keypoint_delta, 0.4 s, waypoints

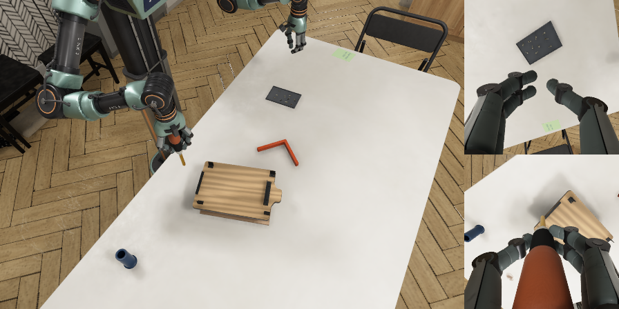R -209 761 546, 0 100 0, 84 0 55, 19, tips 0 -18 145, 12 17 146, -12 17 146. L 211 816 1071, -1 100 1, -48 -1 87, 12, tips 0 15 146, 12 -14 147, -12 -14 147. Base. Camera 1088, -4 83 56, 100 5 0

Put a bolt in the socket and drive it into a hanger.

R500614500513500508489500493t500533482i500474488m500474486 L500615500497500503501500495t500500500i500500500m500501500 B500500500
